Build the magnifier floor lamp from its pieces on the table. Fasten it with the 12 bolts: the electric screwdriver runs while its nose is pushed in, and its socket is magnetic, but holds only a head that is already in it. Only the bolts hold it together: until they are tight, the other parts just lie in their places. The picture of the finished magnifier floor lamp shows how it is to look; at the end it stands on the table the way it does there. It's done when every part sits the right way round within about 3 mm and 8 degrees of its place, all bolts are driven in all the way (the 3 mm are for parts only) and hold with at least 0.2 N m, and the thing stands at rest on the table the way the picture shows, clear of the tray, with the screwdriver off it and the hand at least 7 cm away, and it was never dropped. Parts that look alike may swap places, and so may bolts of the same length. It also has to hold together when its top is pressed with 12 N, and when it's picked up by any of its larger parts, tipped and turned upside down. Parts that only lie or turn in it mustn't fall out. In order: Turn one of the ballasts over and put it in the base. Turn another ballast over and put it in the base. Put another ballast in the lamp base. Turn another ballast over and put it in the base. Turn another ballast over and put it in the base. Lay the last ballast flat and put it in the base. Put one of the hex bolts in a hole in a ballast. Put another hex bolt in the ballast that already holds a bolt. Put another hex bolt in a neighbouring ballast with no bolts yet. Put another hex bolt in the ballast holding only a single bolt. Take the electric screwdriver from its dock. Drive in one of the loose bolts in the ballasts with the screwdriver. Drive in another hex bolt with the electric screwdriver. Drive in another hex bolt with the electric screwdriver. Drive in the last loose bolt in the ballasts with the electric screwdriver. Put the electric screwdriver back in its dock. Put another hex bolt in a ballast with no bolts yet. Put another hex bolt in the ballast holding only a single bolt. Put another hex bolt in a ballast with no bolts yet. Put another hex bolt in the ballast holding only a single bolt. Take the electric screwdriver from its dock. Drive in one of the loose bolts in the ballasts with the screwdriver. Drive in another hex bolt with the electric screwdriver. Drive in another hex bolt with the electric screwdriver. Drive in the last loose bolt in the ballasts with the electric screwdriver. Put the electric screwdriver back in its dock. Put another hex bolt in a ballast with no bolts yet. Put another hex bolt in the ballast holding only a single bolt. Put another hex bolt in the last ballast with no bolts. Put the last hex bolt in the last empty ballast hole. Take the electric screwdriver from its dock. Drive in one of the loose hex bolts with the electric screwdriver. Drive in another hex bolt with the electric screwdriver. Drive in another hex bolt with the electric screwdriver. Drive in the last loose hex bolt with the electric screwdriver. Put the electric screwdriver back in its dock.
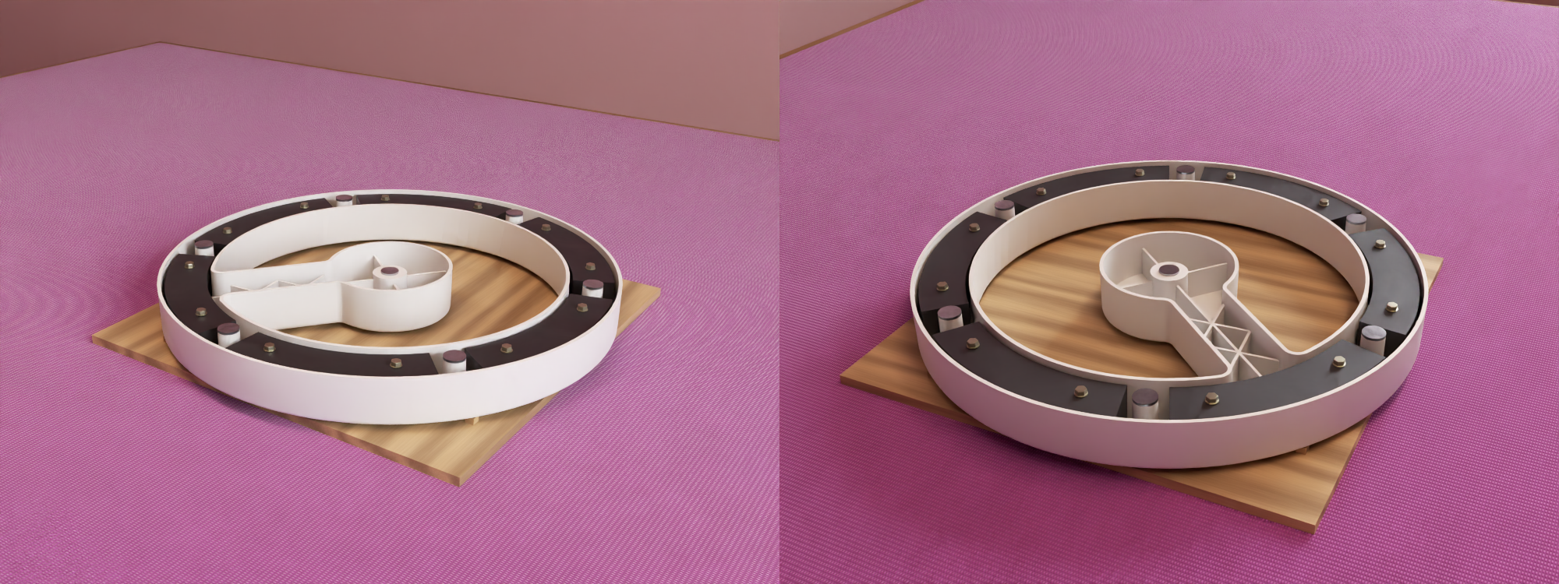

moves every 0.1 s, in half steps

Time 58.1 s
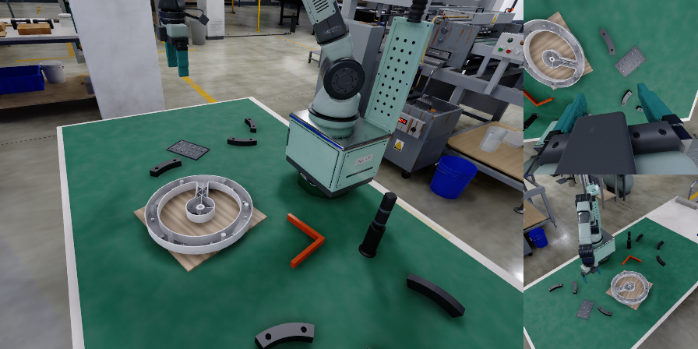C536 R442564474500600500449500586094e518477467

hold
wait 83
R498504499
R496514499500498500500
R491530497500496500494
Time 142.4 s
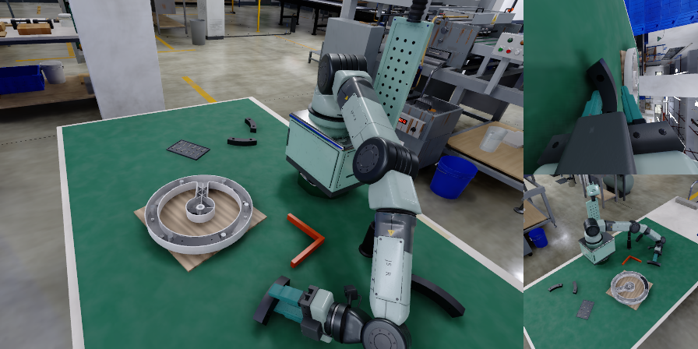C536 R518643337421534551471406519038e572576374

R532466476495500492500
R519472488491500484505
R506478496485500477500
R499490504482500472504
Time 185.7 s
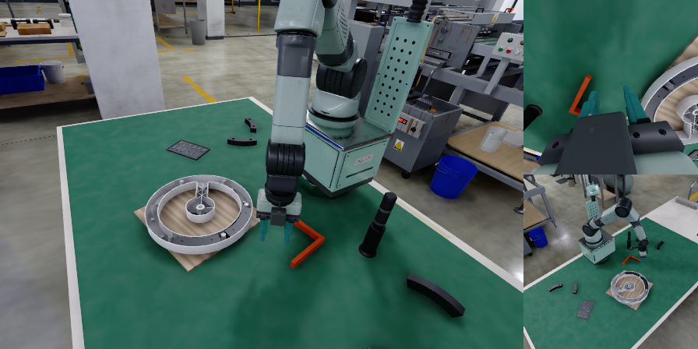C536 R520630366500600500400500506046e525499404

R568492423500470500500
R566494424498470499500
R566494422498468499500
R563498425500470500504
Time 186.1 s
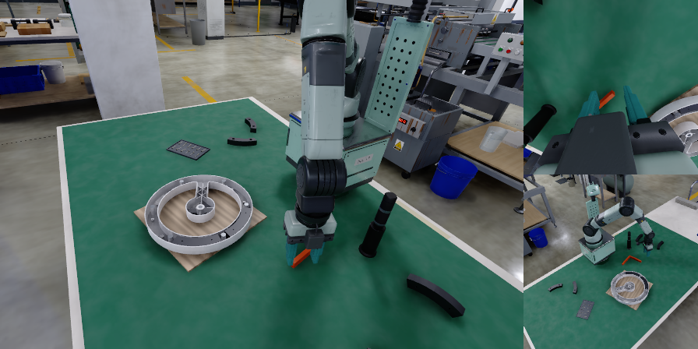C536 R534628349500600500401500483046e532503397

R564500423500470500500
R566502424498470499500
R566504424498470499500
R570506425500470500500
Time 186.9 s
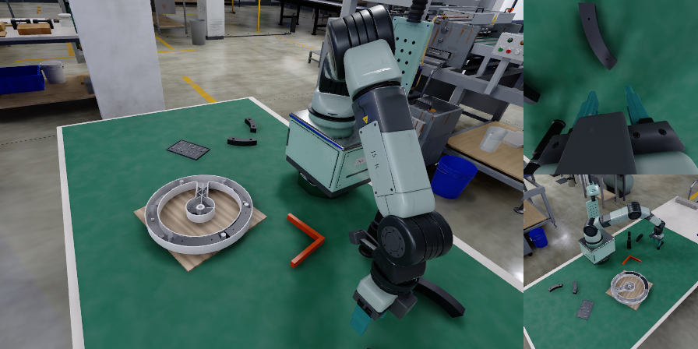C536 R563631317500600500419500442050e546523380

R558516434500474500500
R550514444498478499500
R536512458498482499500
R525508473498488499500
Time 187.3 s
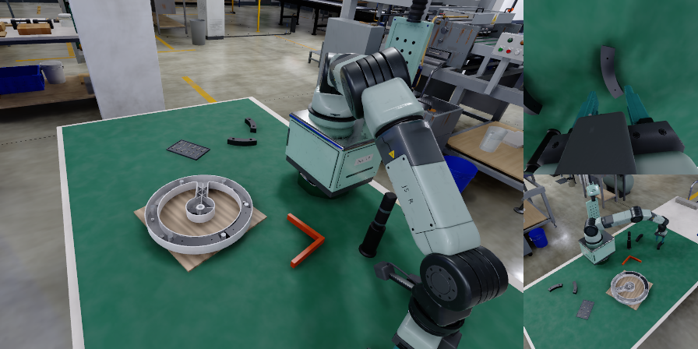C536 R573634305500600500430500429050e554536374

R514506486
hold
R501500498
hold
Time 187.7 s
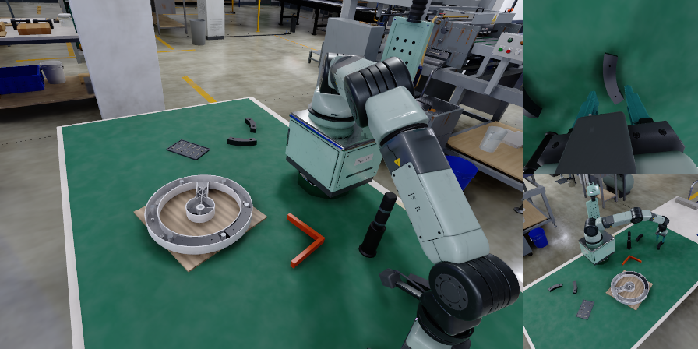C536 R575634303500600500431500427050e556539374

hold
hold
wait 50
R500502500500500500503
R500510500
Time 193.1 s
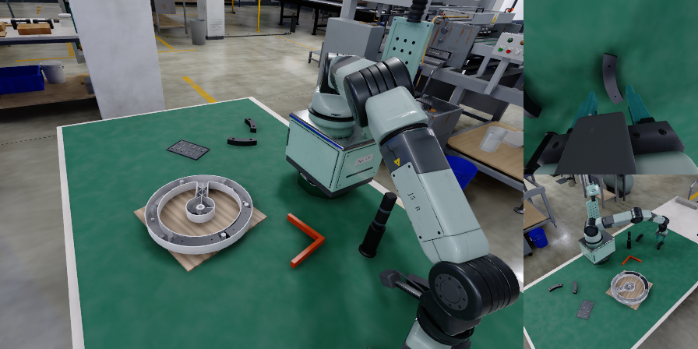C536 R575635303500600499431500427053e556539374

R501520498500498500493
R503536499
R504546499500500500491
R502546501
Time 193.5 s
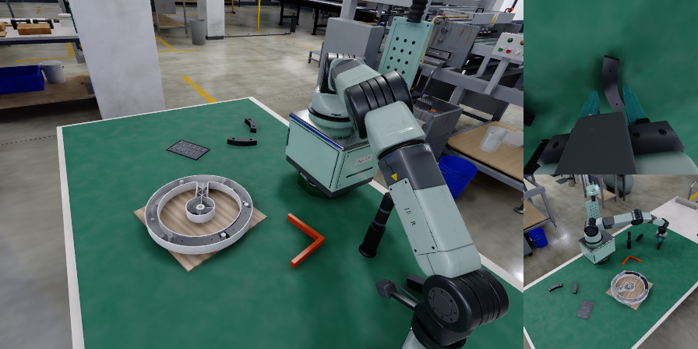C536 R575643303500600500432500427044e557544373

R501534498
R500522500
R500512500
hold
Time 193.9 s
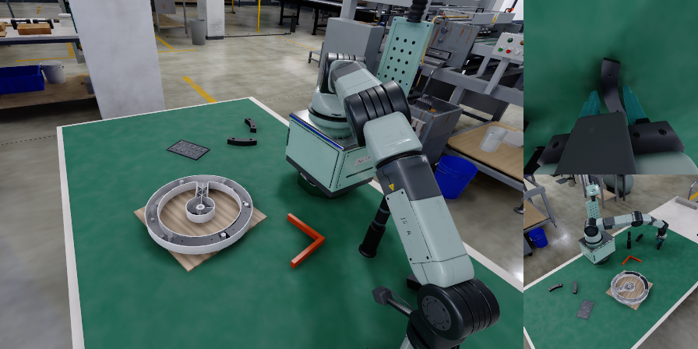C536 R575647303500600500432500427044e558548372

hold
R500500500500500500460
R500500500500500500460
R500500500500500500460
R502500501500500500467
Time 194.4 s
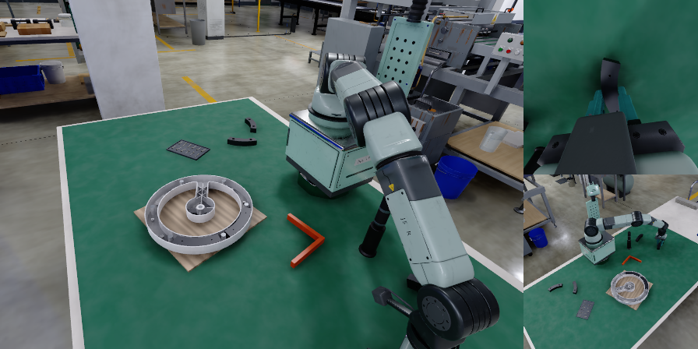C536 R575647303500600499432500427028e558548372

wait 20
R502498501
R499494502
R495486507500498500500
R486476514499496502500
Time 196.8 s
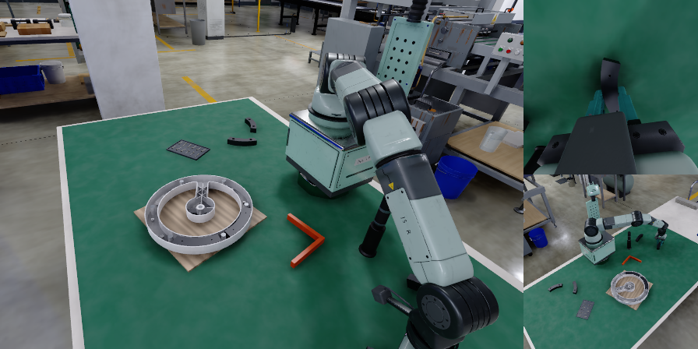C536 R575646304500600500432500427028e557547372

R475468527500494500500
R460466547500492500500e448434520
R448468562500490500500
R439472574500488500500
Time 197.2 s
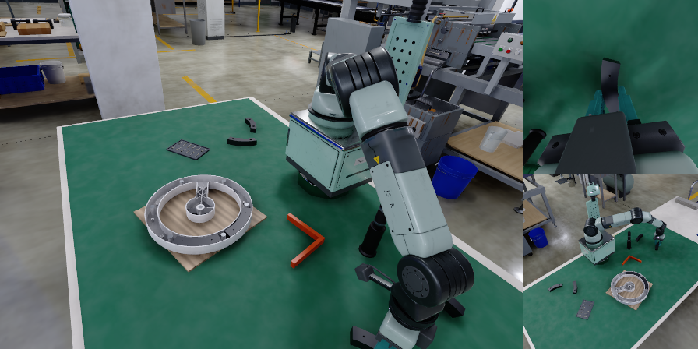C536 R567640313500600499436499423028e547533376

R436478577502486501500
R434480578502486501500
R436482577500486500500
R433482580500486500500
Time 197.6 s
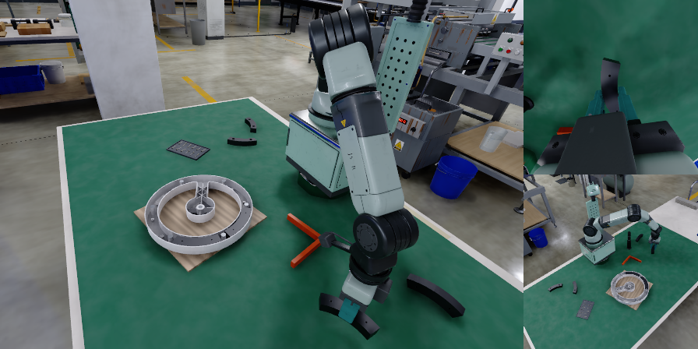C536 R554636329500600499445499417028e536519384

R435484581500486500500
R435484581502486501500
R435486581502486501500
R433488580500486500500
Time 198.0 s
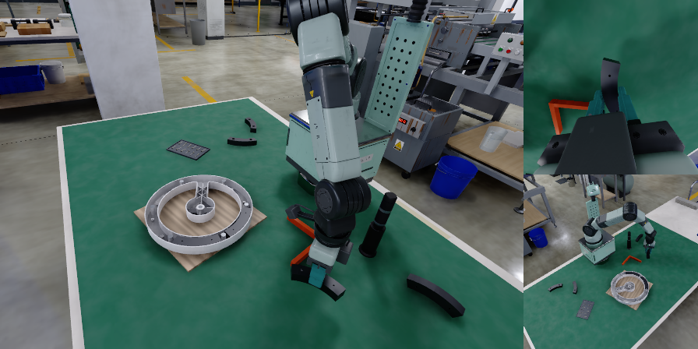C536 R540634346500600499454499411028e527510394

R432488582500486500500
R435488581502486501500
R435490581502486501500
R435492581501486498500
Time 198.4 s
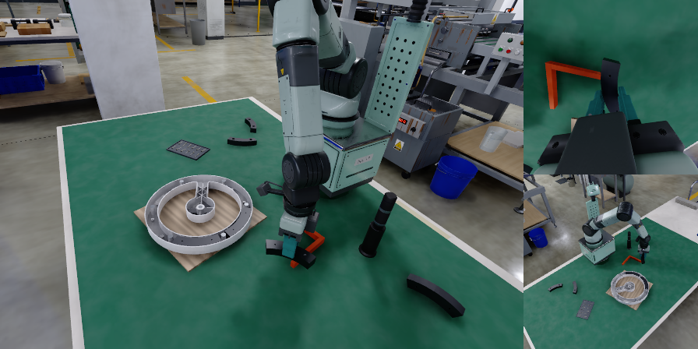C536 R526632364500600499464499407028e518503405

R435492581500486500500
R435492579500486500500
R435494581500486500500
R432496582500486500500
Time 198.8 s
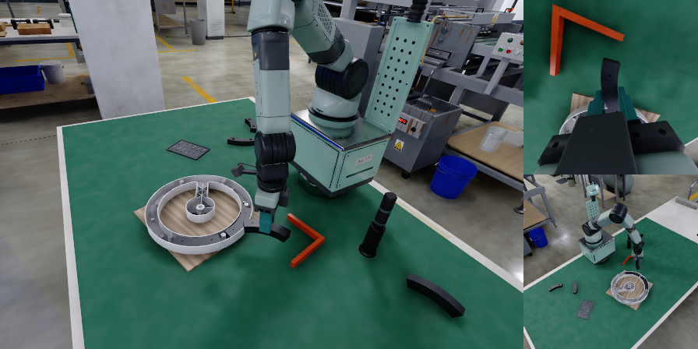C536 R512631381501600499474499404028e509499418

R433496580500486500500
R433496580502488501500
R435498579502486501500
R435498581500486500500
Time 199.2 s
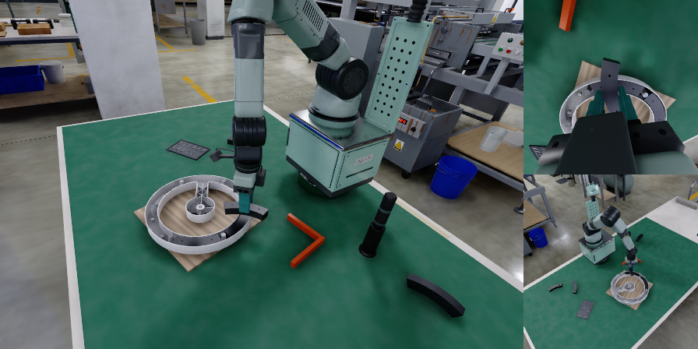C536 R498631398500600500484500401028e501498432

R435500581500486500500
R435502579500486500500
R433502580500486500500
R434504578500486500500
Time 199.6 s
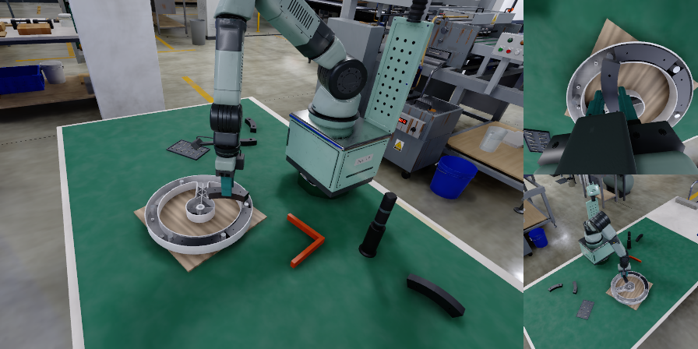C536 R484632415501600500494500400028e494500450

R433504580500486500500
R435504581500486500500
R437504575500488500500
R444506567500490500500
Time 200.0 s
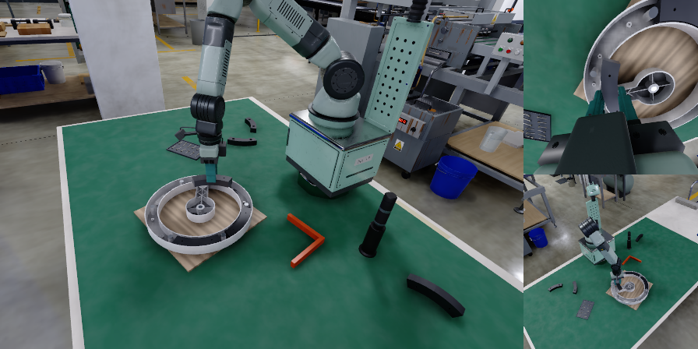C536 R470633432501600500504500400028e490504468

R457506555500492500500
R471504534499494502500
R482500519499496502500
hold
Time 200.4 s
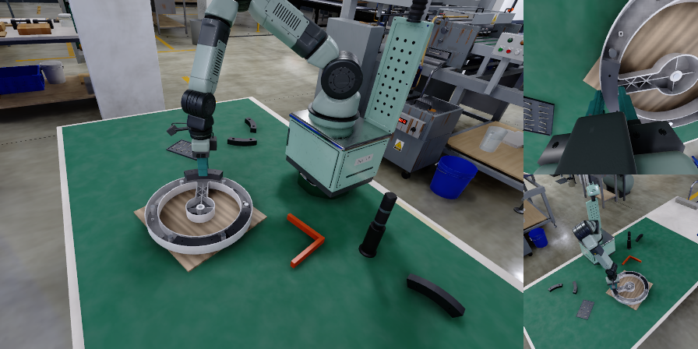C536 R463635441500600500509500400028e489507476

hold
R500498500
hold
hold
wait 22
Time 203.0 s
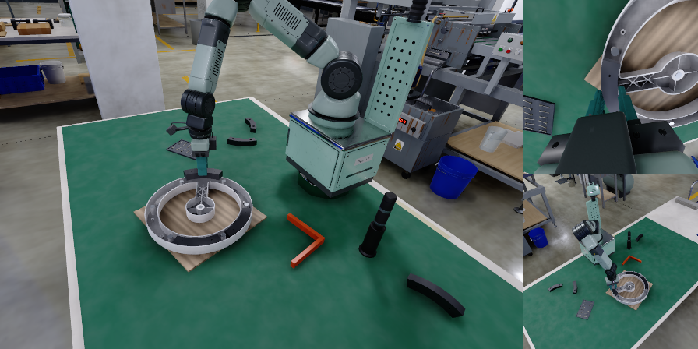C536 R463635441500600500509500400028e489507476

R501498498501498498500
R499502497
R499504497
R500506500
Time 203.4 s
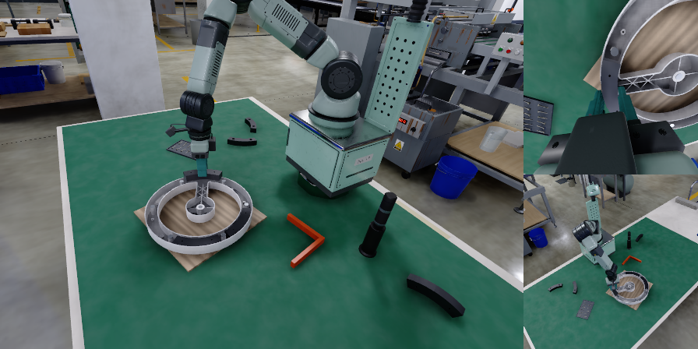C536 R462636441501600500510500401028e488508476

R500506500
R498506499
R500508500
R500508500
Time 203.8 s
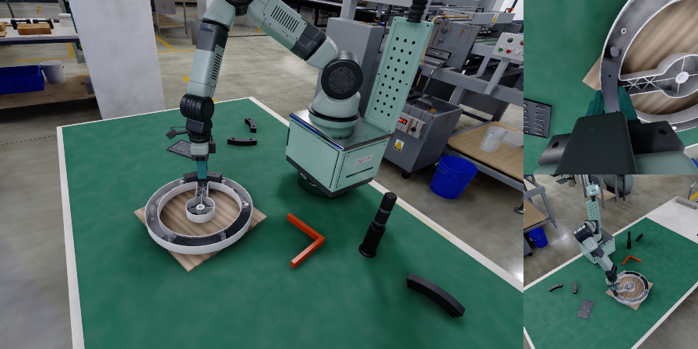C536 R462638441501600500510500401028e487510475

R500506500
R500506500
R500508500
R500506500
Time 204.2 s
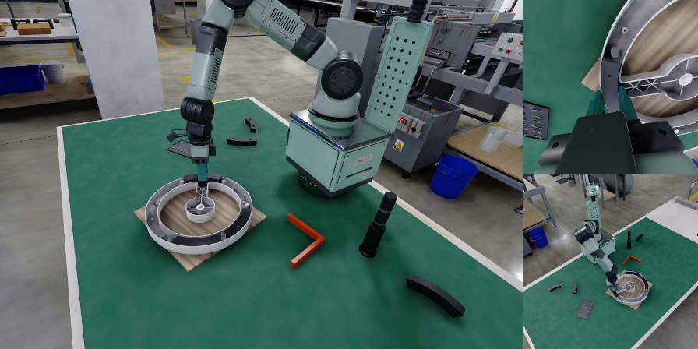C536 R462640441501600500510500401028e486511475

R500504500
R500502500
hold
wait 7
R500500500500500500514
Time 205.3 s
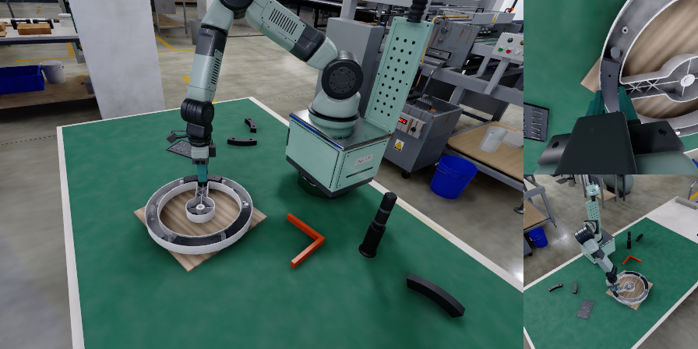C536 R462641441501600500510500401028e486512474

hold
hold
hold
hold
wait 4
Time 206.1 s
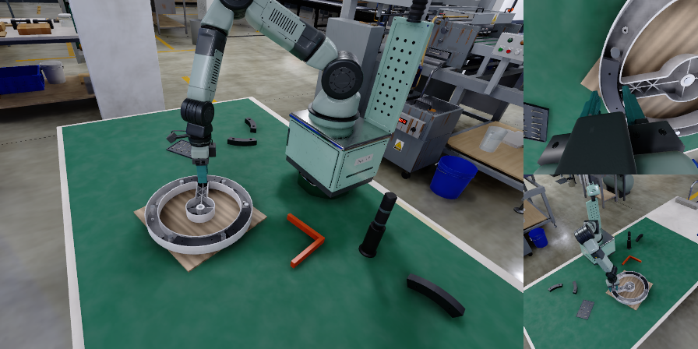C536 R462641441501600500510500401042e486512474

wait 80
R500496500
R500490500500502500500
R502484505500506500500
R505482510500512500500
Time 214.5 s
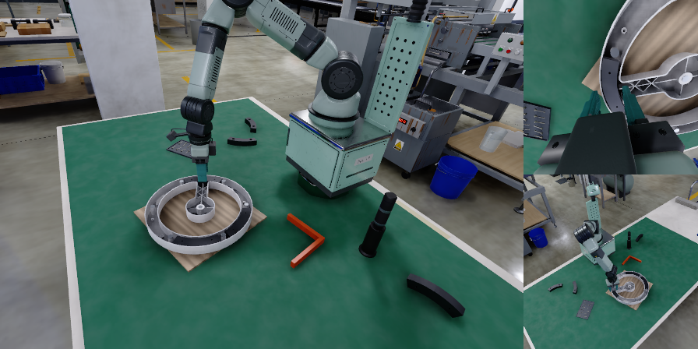C536 R463639441501600500508500400042e487510475

R507480515500520500500
R507480522500526500500
R509484527500532500500
R513488530500536500504
